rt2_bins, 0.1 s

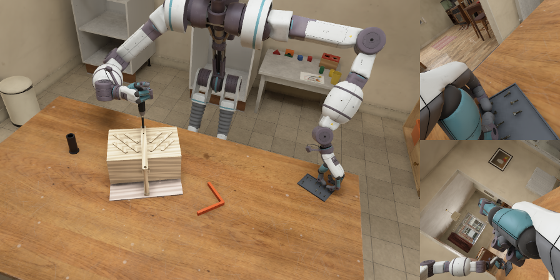R 475 -128 365, -57 82 9, 82 57 8, 0, tips 85 117 98, 32 52 84, 7 45 71. L 415 695 12, 10 -2 -99, -50 -87 -4, 0, tips 24 -46 133, 27 -71 136, 9 -54 92. Base. Camera 1587 381 1150, -74 -17 -65, -29 95 8

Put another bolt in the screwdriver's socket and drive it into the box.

0 128 128 128 128 128 128 255 128 128 128 128 128 128 128 128 128 129 128 126 129 127 124 255 128 128 128 128 128 128 128 128 128 128 128 128
